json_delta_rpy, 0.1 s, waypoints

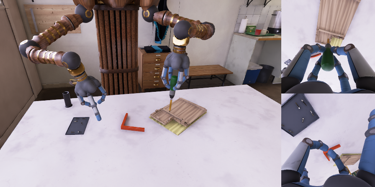R 635 -181 118, -9 32 -94, -8 94 33, 4, tips 0 -12 163, 146 0 157, 0 12 163, -143 0 160. L 705 228 236, 0 -4 -100, -3 100 -4, 29, tips 0 25 178, 26 1 178, 1 -24 178, -23 0 178. Base. Camera 1467 -108 629, -86 18 -48, 19 98 1

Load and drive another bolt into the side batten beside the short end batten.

{"right": {"position": {"x": 7.5, "y": -21.2, "z": -15.5}, "rotation": {"roll": -10.1, "pitch": -4.2, "yaw": 12.4}, "thumb": {"thumb_x": 0.0, "thumb_y": 0.1, "thumb_z": 0.0}, "middle": {"middle_x": 0.0, "middle_y": 0.1, "middle_z": 0.0}, "ring": {"ring_x": -4.0, "ring_y": 0.0, "ring_z": -3.9}}, "left": {"position": {"x": 6.6, "y": 10.2, "z": -10.0}, "rotation": {"roll": 0.3, "pitch": -0.3, "yaw": 0.0}, "grip": 0.07, "thumb": {"thumb_x": 4.0, "thumb_y": -28.1, "thumb_z": -17.1}, "index": {"index_x": -43.7, "index_y": 1.9, "index_z": -31.9}, "middle": {"middle_x": 1.8, "middle_y": 38.8, "middle_z": -27.9}, "ring": {"ring_x": 26.2, "ring_y": 0.7, "ring_z": -15.2}}, "base": {"forward": 0.1, "left": 0.6, "turn_left": 0.0}}
